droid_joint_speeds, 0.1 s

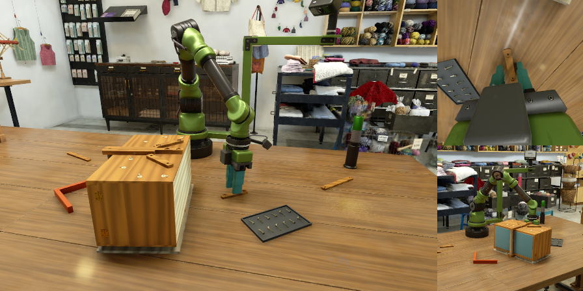R joints -10 35 34 110 -47 53 104, 328 227 31, 4 -6 -100, -81 -59 0, 30. Camera 1021 324 400, -93 -19 -33, -21 98 1

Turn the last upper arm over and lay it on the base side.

[-0.40, 0.02, -0.24, -0.04, -0.33, 0.17, 0.34, 0.61]
